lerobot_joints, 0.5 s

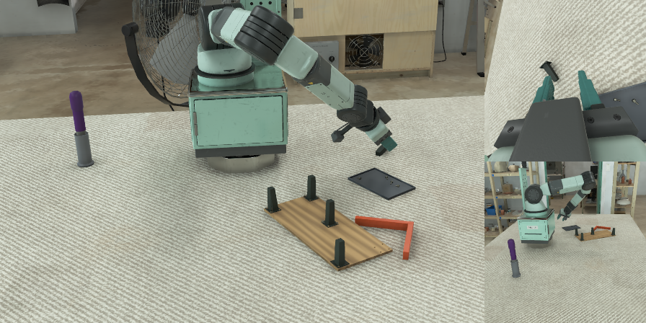R joints -10 76 52 121 -36 6 -36, 102 385 84, -54 50 -67, 84 38 -39, 44. Camera 1819 -7 840, -91 0 -42, 3 100 -4
{"j1.pos": -9.9, "j2.pos": 76.1, "j3.pos": 51.6, "j4.pos": 121.5, "j5.pos": -35.7, "j6.pos": 6.2, "j7.pos": -36.4, "grip.pos": 47}

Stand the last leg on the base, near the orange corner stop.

{"j1.pos": -17.6, "j2.pos": 75.2, "j3.pos": 49.2, "j4.pos": 124.8, "j5.pos": -44.9, "j6.pos": -1.4, "j7.pos": -45.3, "grip.pos": 47}
